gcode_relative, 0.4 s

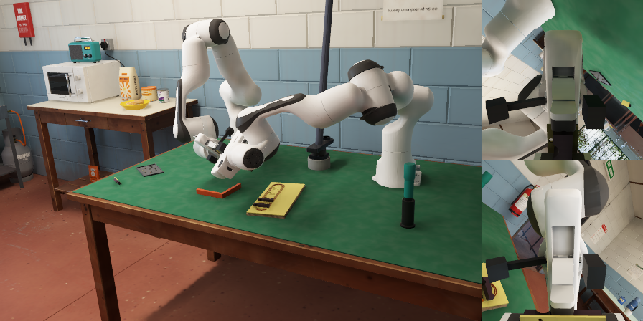R 465 -185 185, 55 82 17, 54 -50 67, 58. L 475 -169 189, -55 -81 -17, 63 -28 -72, 12. Camera 1935 900 729, -79 -54 -30, -54 84 -7

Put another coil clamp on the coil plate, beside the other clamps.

T1 G91 G1 X-0.8 Y-1.0 Z0.0 A0.0 B0.0 C0.0 S80.0
T2 G91 G1 X0.0 Y0.0 Z0.0 A0.0 B0.0 C0.0 S0.0
